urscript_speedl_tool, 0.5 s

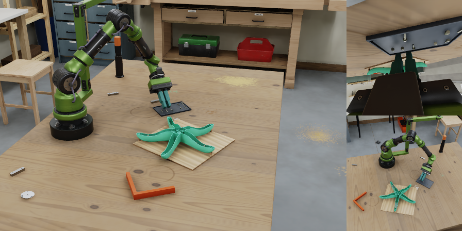R -35 776 1709, 30 71 -64, 91 0 42, 10. Camera 809, 0 44 90, 100 1 0

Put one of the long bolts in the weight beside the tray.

speedl(in_tool([0.013, 0.000, 0.014, 0.00, 0.00, 0.00]), a=5)
rq_move(227)
